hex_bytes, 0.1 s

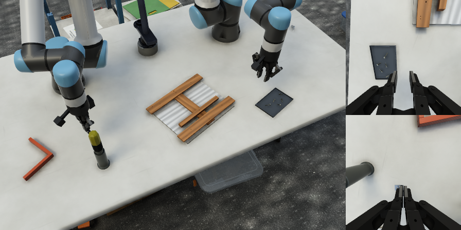R -337 969 721, 0 100 0, -69 0 72, 2. L 367 942 958, 1 100 0, -68 1 73, 27. Camera 1073, -1 78 62, 100 1 0

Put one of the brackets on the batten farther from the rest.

7147C88048088046B2FFE800800800800800800B00
